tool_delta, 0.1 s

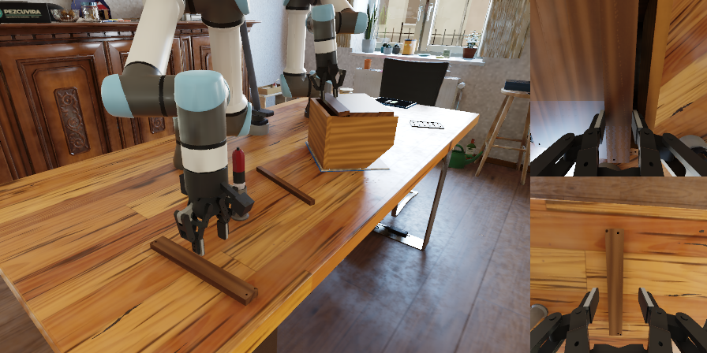R -100 377 529, 0 100 0, -60 0 -80, 56. L 239 263 1278, 16 99 1, -98 16 -8, 36. Camera 489, 0 43 90, 100 -1 0

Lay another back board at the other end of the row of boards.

L499499502500500500515
